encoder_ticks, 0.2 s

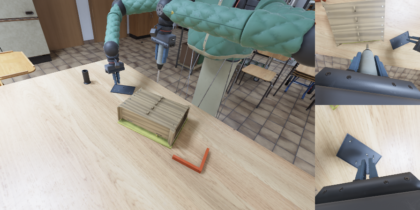R joints 74 45 -98 106 -101 66 -34, 708 -139 65, -2 18 -98, 99 12 0, 9. L joints 92 48 -93 130 89 -88 -88, 580 131 313, 2 -1 -100, 17 -99 1, 37. Torso joints 739. Base. Camera 1027 726 621, -48 -61 -63, -83 55 9
2892,2555,936,3257,899,2802,1661,9,3094,2598,995,3531,3058,1048,1044,37,739,0,0,2048

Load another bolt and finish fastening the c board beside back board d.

2905,2521,903,3249,837,2867,1743,9,3088,2658,997,3564,3052,1046,1080,27,738,0,0,2048
